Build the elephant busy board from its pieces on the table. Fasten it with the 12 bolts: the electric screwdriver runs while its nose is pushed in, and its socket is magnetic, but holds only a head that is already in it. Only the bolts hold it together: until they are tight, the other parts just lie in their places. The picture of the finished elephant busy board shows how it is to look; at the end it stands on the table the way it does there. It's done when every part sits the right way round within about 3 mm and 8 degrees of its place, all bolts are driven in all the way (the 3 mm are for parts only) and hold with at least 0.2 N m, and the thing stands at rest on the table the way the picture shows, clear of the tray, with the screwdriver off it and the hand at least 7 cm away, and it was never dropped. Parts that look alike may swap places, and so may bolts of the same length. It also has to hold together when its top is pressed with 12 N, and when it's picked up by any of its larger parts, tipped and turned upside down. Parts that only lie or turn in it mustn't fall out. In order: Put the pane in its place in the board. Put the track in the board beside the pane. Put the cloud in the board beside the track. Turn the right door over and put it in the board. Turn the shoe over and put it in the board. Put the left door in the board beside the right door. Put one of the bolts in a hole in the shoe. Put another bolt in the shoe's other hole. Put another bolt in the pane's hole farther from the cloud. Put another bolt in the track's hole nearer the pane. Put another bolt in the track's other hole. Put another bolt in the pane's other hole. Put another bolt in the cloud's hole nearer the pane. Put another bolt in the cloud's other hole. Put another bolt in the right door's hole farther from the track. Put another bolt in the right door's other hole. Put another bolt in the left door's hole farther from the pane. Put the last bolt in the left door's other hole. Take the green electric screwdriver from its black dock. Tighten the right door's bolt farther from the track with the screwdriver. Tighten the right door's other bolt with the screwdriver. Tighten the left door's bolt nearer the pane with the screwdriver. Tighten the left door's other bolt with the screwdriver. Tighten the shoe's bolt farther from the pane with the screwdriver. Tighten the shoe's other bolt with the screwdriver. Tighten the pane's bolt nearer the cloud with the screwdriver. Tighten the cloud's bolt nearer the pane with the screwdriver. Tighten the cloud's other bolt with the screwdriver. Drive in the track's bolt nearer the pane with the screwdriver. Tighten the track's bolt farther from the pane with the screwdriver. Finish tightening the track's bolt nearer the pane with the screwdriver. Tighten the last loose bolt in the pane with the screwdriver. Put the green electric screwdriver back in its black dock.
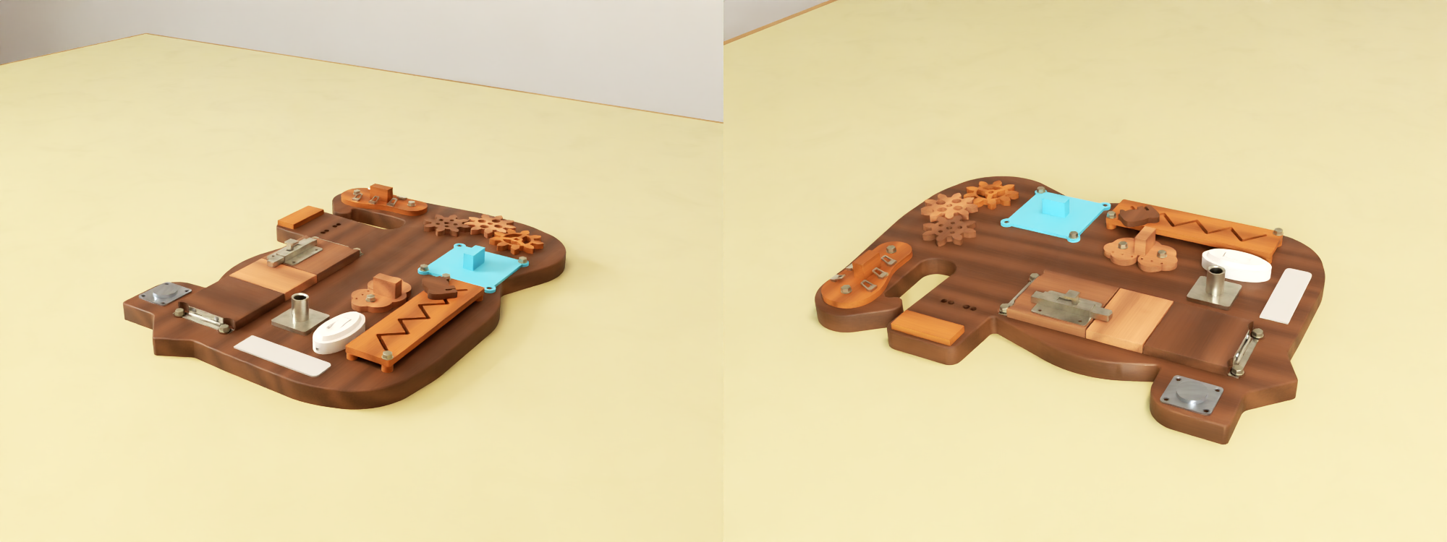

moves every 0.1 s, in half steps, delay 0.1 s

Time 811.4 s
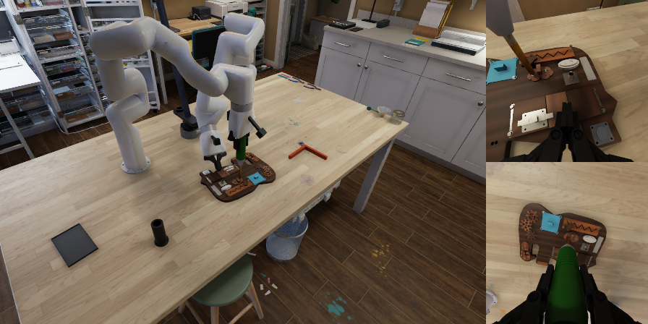C539 R496655470500600501436501423037e394566490 L472696483530564429408500461000e491573571

hold
hold
hold
hold
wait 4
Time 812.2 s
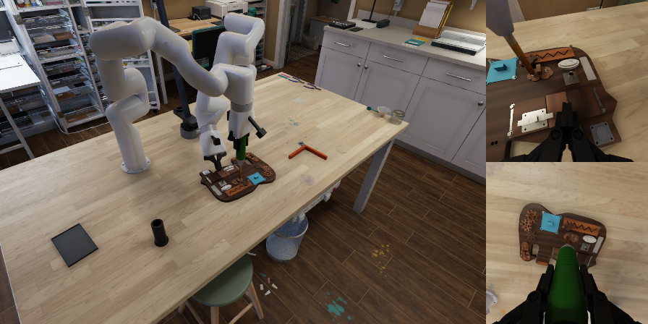C539 R496655470500600501436501423037e394566490 L472696483530564429408500461000e491573571

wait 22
R495486496
R486470489
R479464481
R478480480
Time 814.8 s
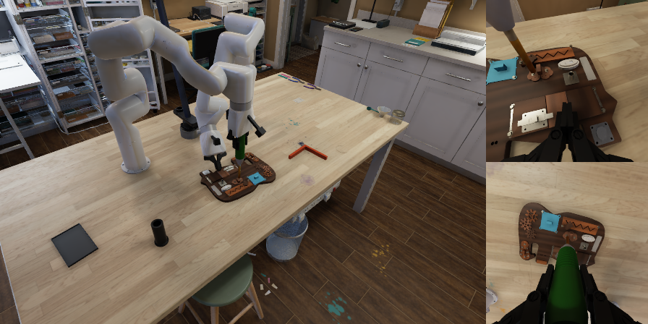C539 R494651468501600501436501423037e391565492 L472696483530564429408500461000e491573571

R480496487
R489498491
R495494496
hold
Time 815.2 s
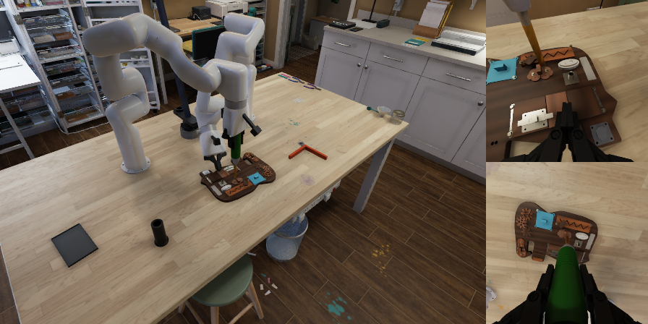C539 R491650467501600501436501423037e389565493 L472696483530564429408500461000e491573571

R497498498
hold
hold
R499498502
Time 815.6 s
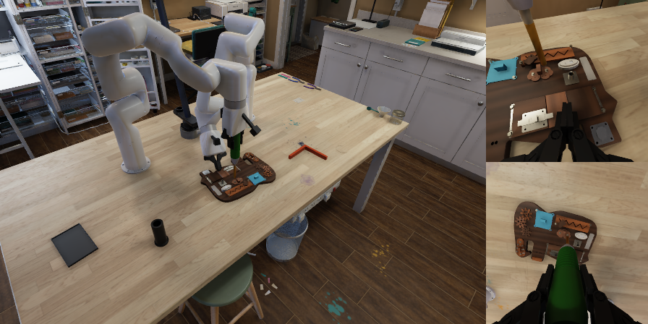C539 R490650466500600501436501423037e389565493 L472696483530564429408500461000e491573571

hold
hold
hold
hold
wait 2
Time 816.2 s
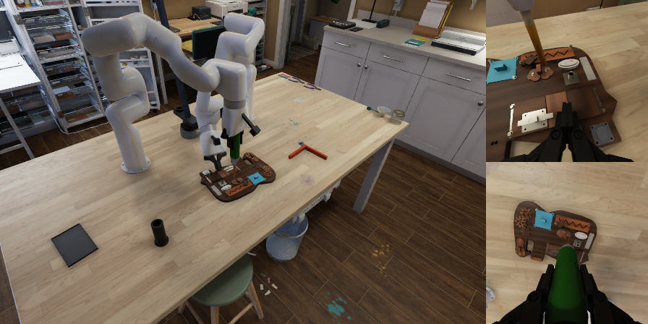C539 R490650466500600501436501423037e389565493 L472696483530564429408500461000e491573571

hold
hold
hold
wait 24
R501506498
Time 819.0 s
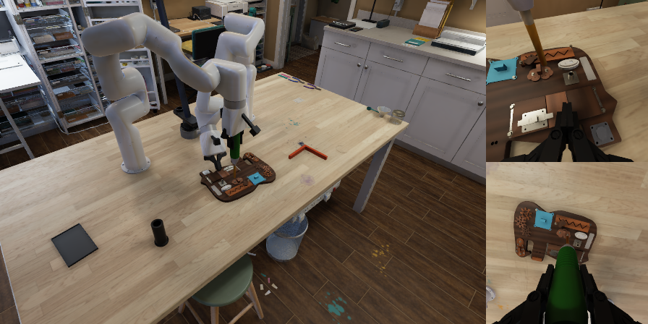C539 R490650466500600501436501423037e389565493 L472696483530564429408500461000e491573571

R501520498
R500530500
R500520500
hold
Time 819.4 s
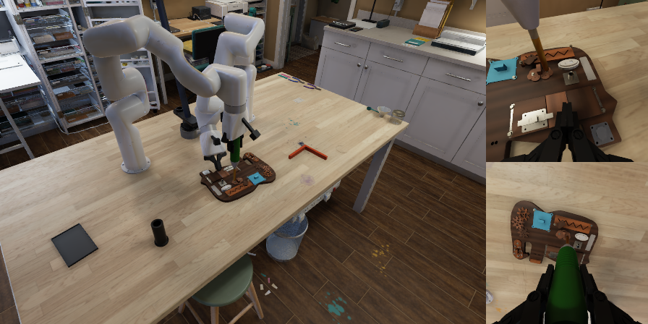C539 R490655466500600501436501423037e390565492 L472696483530564429408500461000e491573571

hold
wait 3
R500500500
R500504500
R500508500
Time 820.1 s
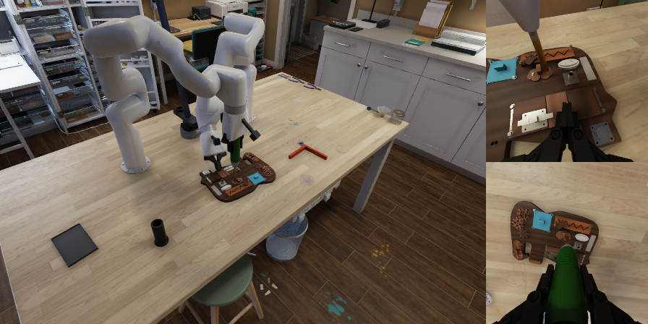C539 R491655466501600501436501423037e390565492 L472696483530564429408500461000e491573571

R500510500
hold
R499508502
R499510502
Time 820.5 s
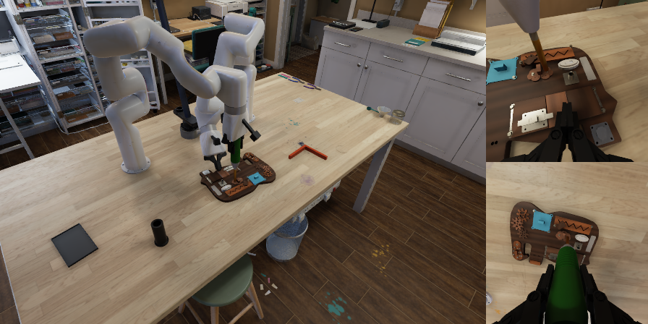C539 R491656466500600501436501423037e391565492 L472696483530564429408500461000e491573571

hold
R497510500500500500500
hold
hold
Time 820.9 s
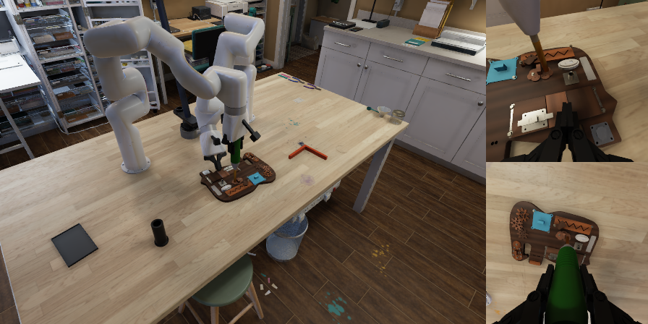C539 R491656466500600501436501423037e391565492 L472696483530564429408500461000e491573571

R499508502
hold
R499510502
hold
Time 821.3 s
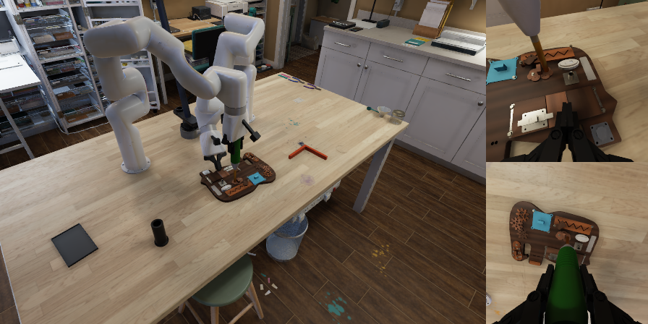C539 R491656466500600500436501423037e391565492 L472696483530564429408500461000e491573571

hold
hold
R498510499
hold
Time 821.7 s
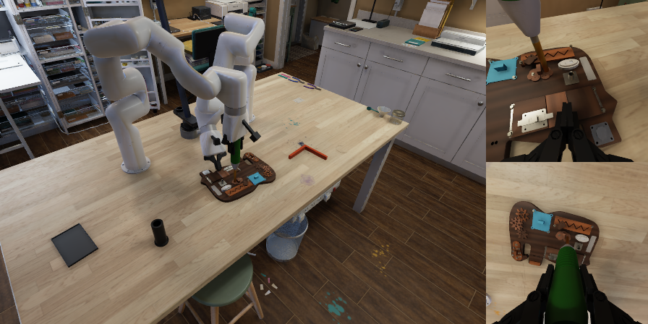C539 R491657466500600500436500423037e391565492 L472696483530564429408500461000e491573571

hold
hold
R497510500
hold
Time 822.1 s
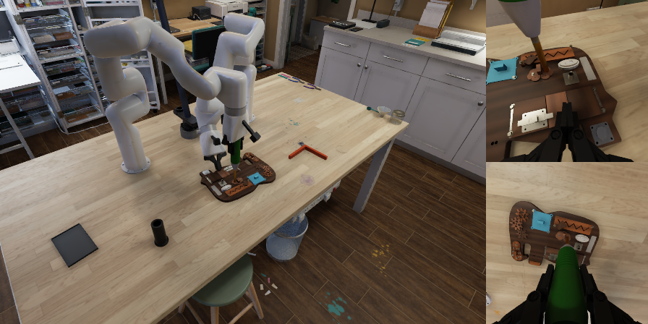C539 R491657466500600501436501423037e391565492 L472696483530564429408500461000e491573571

hold
hold
hold
hold
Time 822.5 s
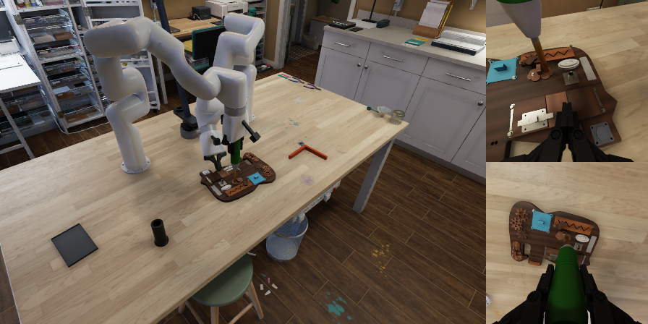C539 R491657466500600501436501423037e391565492 L472696483530564429408500461000e491573571

R499510502
hold
hold
hold
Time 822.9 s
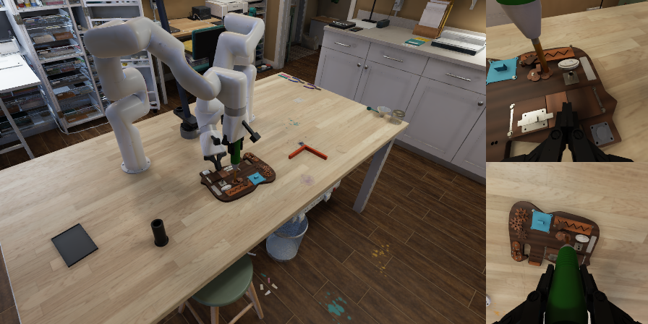C539 R491657466500600500436501423037e391565492 L472696483530564429408500461000e491573571

R498510499
hold
hold
hold
